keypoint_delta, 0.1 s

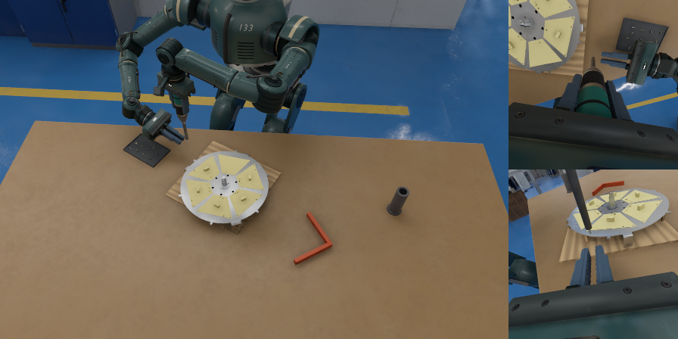R -264 1100 973, 84 28 -47, -49 2 -87, 9. L -233 923 952, 0 100 0, -79 0 61, 36. Base. Camera 1173, 0 80 61, 100 0 0

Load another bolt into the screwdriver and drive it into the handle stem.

R484486500490535510483540504 L526495467510500487492500511 B500500500
